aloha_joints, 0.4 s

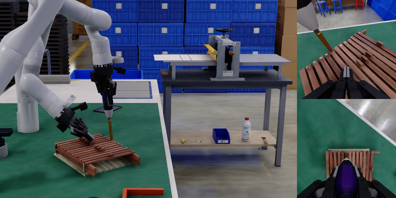R joints 24 35 -36 80 26 68 -28, 455 30 227, 10 2 -99, 57 -82 5, 34. L joints 59 43 -20 123 -87 -56 30, 380 -18 86, 71 0 -70, -9 -99 -9, 0. Camera 585 -1731 669, 2 97 -24, 100 -2 0
[1.035, 0.753, -0.353, 2.143, -1.515, -0.985, 0.524, 0.00, 0.415, 0.617, -0.620, 1.390, 0.453, 1.184, -0.481, 0.39]

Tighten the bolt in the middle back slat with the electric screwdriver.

[1.032, 0.762, -0.352, 2.140, -1.510, -0.979, 0.524, 0.00, 0.415, 0.619, -0.619, 1.394, 0.455, 1.178, -0.482, 0.28]
